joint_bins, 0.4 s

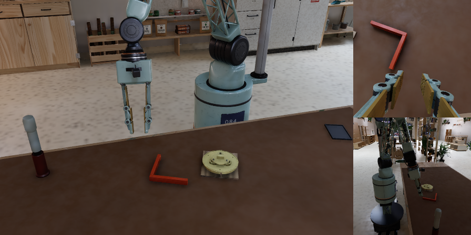R joints 64 23 131 40 21 -87, 362 -500 129, 28 -4 -96, -24 -97 -2, 41. Torso joints 8. Base. Camera 1366 -654 736, -83 25 -49, 29 96 0

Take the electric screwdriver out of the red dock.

141 134 90 96 165 132 81 128 128 128 128
